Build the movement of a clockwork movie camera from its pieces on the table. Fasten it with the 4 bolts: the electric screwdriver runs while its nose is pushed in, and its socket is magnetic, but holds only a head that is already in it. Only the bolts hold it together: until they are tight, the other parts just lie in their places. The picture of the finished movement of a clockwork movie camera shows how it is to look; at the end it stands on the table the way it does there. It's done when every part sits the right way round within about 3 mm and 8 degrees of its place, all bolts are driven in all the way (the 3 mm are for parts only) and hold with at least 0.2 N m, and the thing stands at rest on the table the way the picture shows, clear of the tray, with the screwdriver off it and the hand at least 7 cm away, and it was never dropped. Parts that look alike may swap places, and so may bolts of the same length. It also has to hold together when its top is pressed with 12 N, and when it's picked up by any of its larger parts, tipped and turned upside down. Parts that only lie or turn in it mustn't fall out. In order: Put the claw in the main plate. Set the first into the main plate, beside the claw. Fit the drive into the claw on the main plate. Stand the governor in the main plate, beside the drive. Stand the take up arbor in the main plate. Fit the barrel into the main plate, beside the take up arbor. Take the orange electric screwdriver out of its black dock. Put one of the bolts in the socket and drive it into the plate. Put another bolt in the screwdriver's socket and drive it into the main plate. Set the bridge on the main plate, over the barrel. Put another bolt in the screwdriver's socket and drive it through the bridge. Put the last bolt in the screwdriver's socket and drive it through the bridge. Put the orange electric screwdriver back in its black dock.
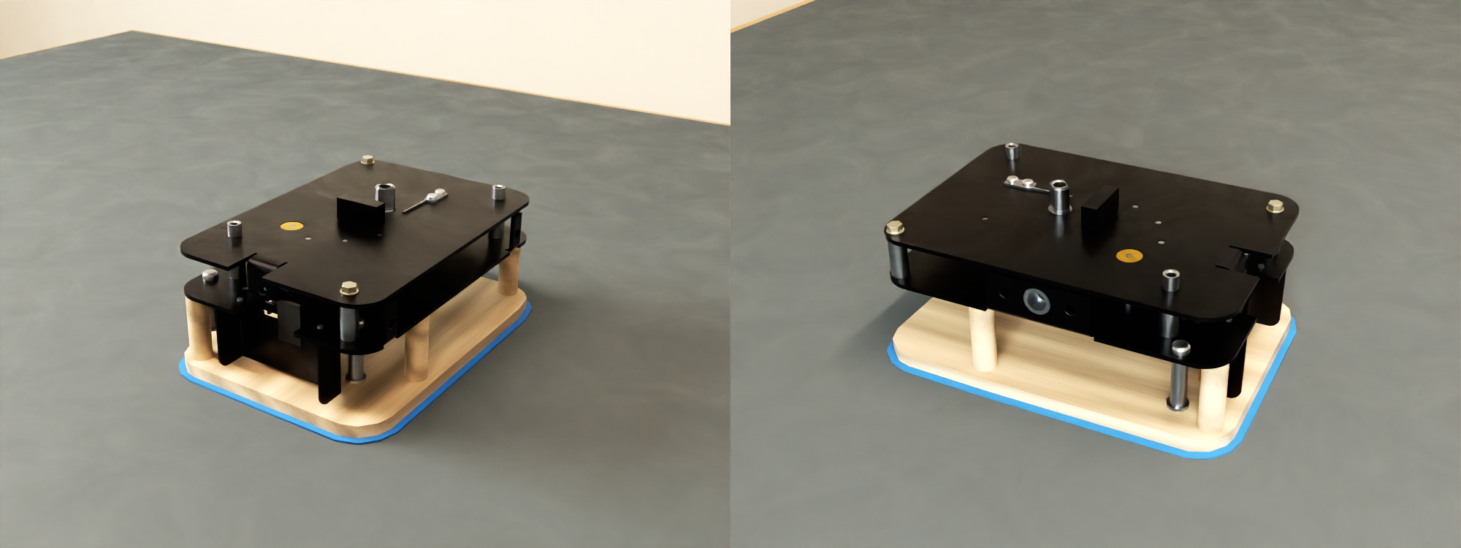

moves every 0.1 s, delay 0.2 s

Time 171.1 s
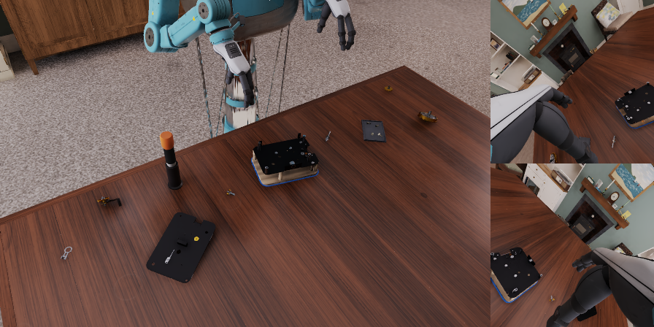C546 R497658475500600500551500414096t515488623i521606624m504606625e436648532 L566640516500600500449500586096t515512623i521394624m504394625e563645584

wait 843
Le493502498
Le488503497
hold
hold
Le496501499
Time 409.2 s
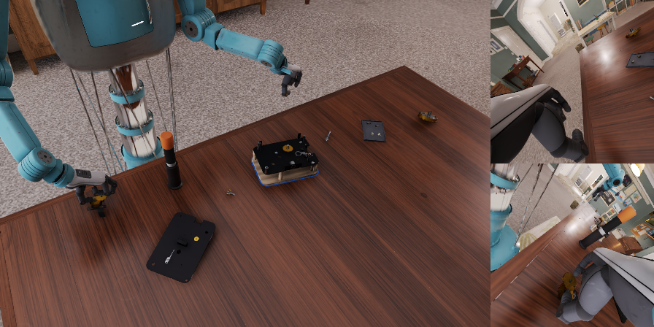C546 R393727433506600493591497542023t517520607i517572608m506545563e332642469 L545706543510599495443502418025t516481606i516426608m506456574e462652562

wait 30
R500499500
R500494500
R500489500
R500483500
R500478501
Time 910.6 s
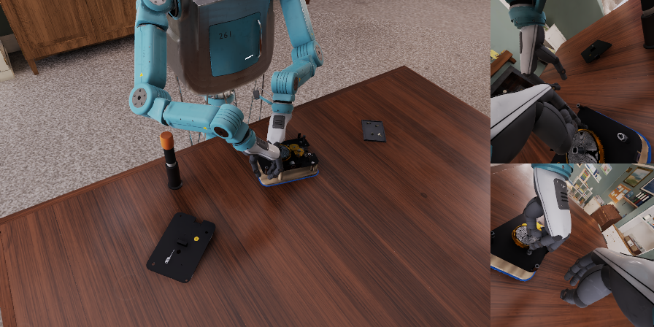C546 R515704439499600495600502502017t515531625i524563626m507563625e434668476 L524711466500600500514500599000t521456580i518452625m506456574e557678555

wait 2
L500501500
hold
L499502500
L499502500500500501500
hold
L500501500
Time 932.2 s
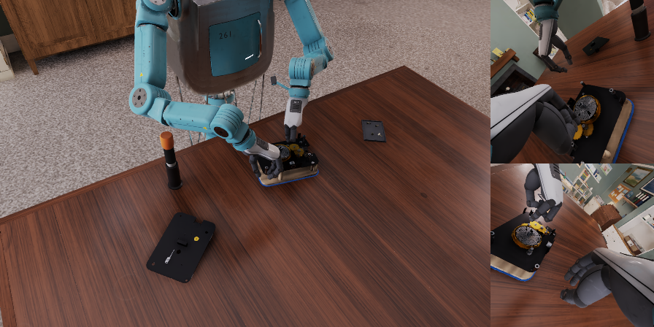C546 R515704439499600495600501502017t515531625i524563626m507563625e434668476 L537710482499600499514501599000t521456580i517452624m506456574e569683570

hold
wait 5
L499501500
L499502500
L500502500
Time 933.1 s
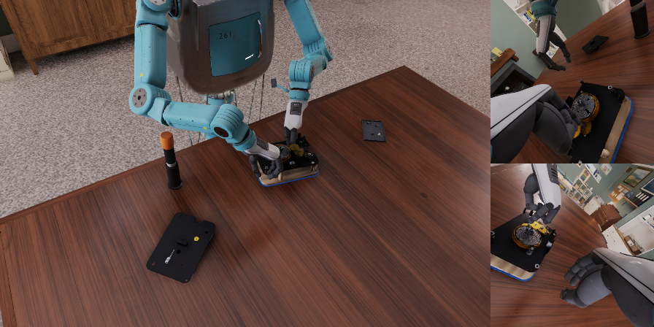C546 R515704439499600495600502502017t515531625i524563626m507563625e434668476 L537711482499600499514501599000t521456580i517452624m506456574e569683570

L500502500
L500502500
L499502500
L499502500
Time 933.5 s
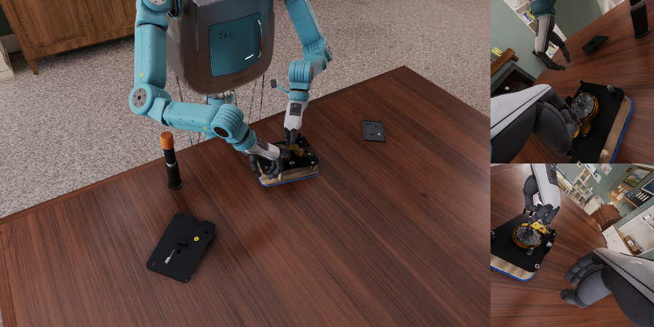C546 R515704439499600495600502502017t515531625i524563626m507563625e434668476 L537712481499600500514501599000t521456580i517452624m506456574e568683570

hold
L500501500500500499500
L500502500
L499502500
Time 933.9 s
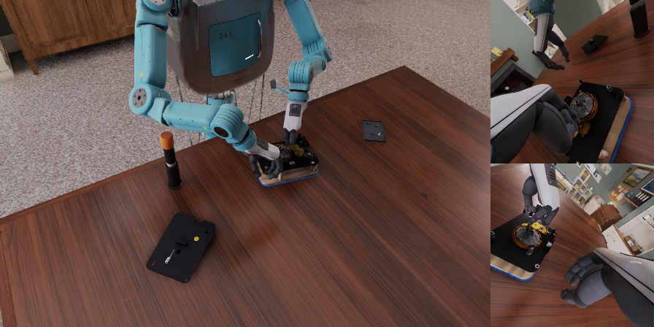C546 R515704439499600495600502502017t515531625i524563626m507563625e434668476 L537713481500600499514501599000t521456580i517452624m506456574e568683570

hold
L500502500
L501500500
hold
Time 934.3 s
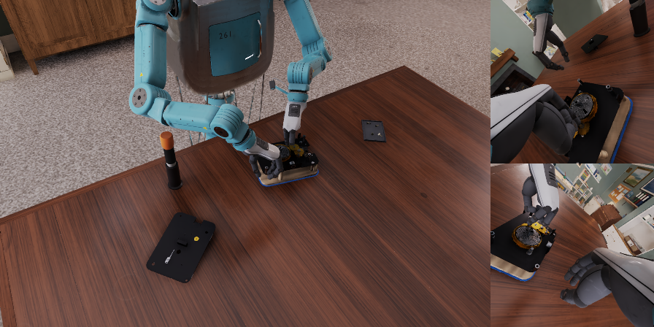C546 R515704439499600495600502502017t515531625i524563626m507563625e434668476 L537713481500600499514501599000t521456580i517453624m506456574e568683570

Li500498501
hold
hold
hold
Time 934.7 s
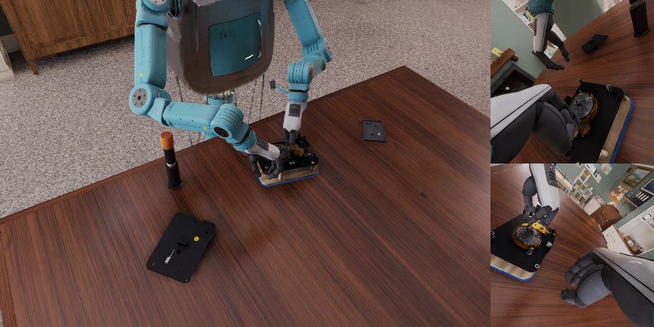C546 R515704439499600495600502502017t515531625i524563626m507563625e434668476 L537713481500600499514501599000t521456580i517452625m506456574e568683570

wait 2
L500498500
L500493500i499499500
L500485500
L500478500
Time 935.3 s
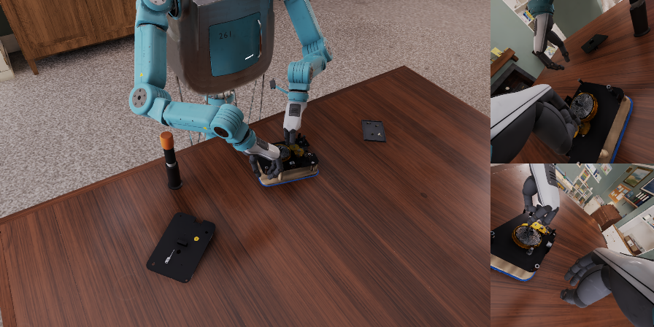C546 R515704439499600495600502502017t515531625i524563626m507563625e434668476 L537712481500600500514500599000t521456580i517452624m506456574e568683570

L500478500i500498501
L500482500i500498501
L500489500
L500495499
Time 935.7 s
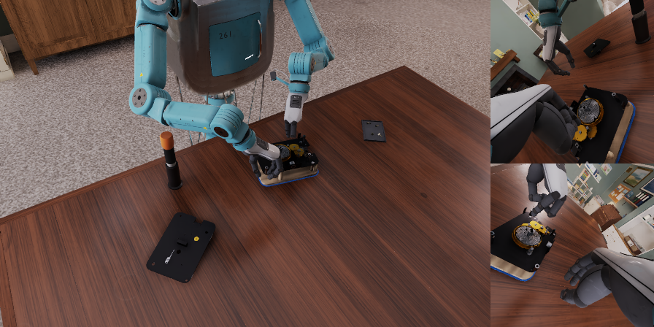C546 R515704439499600495600502502017t515531625i524563626m507563625e434668476 L537703482500600499514501599000t521456580i517453624m506456574e569681567

hold
L500500500
hold
hold
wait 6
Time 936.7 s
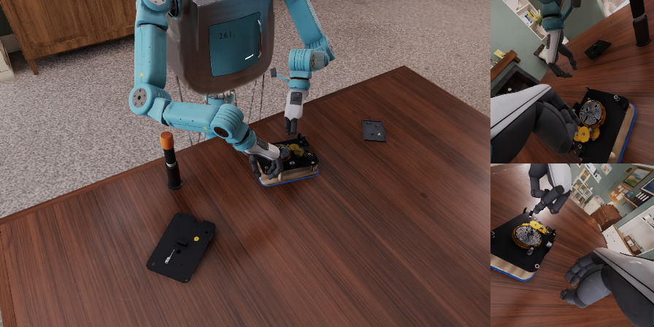C546 R515704439499600495600502502017t515531625i524563626m507563625e434668476 L537702481500600500514500599000t521456580i518452625m506456574e569680567

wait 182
Rt500497500i500503500m499499499
Rt500487502i499515502m499489490
Rt500472502i497530502m499480472
Rt501463499i494534499m500484460
Rt501468497i495528496m501492461
Ri494515495m501499476
hold
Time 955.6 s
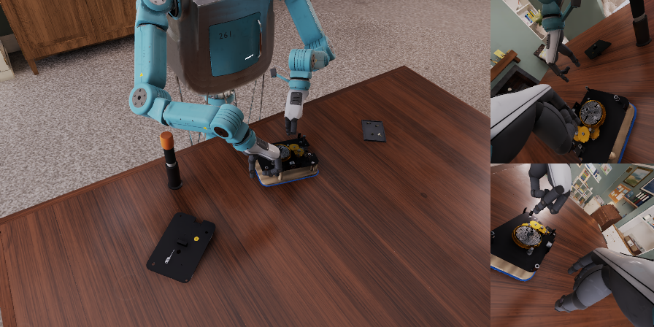C546 R515704439499600495600502502053t515501626i520595627m506543592e434668476 L537702481500600500514500599000t521456580i518452625m506456574e569680567

Rm500500496
hold
Rm500500499
hold
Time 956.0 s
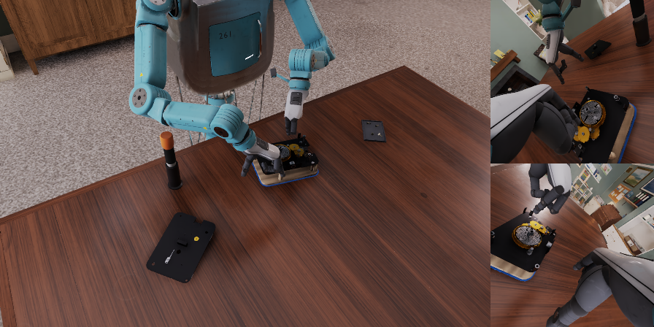C546 R515704439499600495600502502070t515488623i515601625m506544574e434668476 L537702481500600500514500599000t521456580i518452625m506456574e569680567

Rt500508501i500499500
R501500504500503500500t500513501i500493500 L504498502
R503499508500507500500t500515500i500490500 L508496505
R505499514501512499500t500514494 L514492510
R506499518502515499500t500513486i500491491 L519489513
R506499520502517499500t500512484i500489484 L520488513
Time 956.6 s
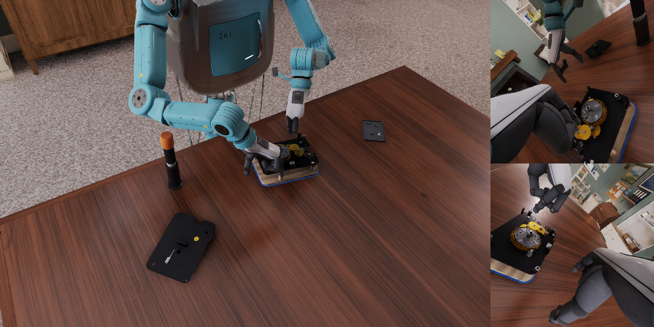C546 R516704441498600495600501494051t516502624i515592626m506543574e432670477 L539701483500600500514500599000t521456580i518452625m506456574e572680569

R507499521501518499500t500509488i500489483 L518488513
R507499521501518499500t501511494i501490489 L514490510
R507499521502518499500t501510498i501490496 L510494506
R506500521502518499500t501512499i501490499 L506498502
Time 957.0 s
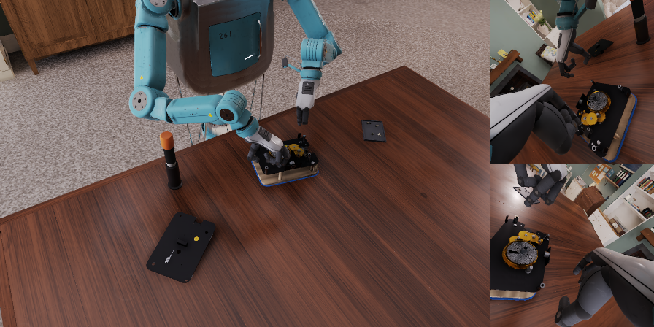C546 R519704450499600497595500469030t516516608i516578610m506543574e432676482 L547695489500600499514501599000t521456580i518452625m506456574e578678573

R507500521502518499500i502488500 L502499500
R507500520501517499500i501495500
R506500518501516499500t501503500i501495500
R505499514501513500500t501500500i500499500
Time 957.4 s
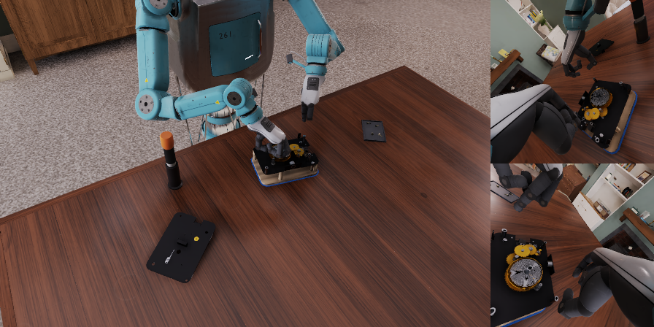C546 R522703459501600500583499444011t517528607i518566608m506543574e436681487 L549694490500600499514501599000t521456580i518452625m506456574e578678574

R503500510501508500500t500500498i501492497m500500498
R502500505500504500500t500508496i502486494m500500497
Rt501513494i503484492m500500497
R500500500500500500500t501510496i501492496m500500497
